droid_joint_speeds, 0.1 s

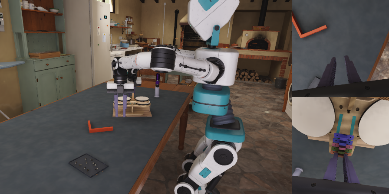R joints 97 7 -118 62 -95 83 121, 607 -167 850, 20 -43 -88, 91 42 0, 17. L joints 116 58 -121 101 102 -79 153, 459 330 908, 0 0 -100, -91 -42 0, 27. Torso joints 326. Base. Camera 24 1240 1311, 30 -91 -29, -94 -33 4

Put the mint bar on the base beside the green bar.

[-0.01, -0.01, -0.01, 0.00, -0.02, -0.01, 0.03, 0.75, 0.00, 0.00, 0.00, 0.00, 0.00, 0.00, 0.00, 0.79, -0.001, 0.000, 0.000, 0.00]
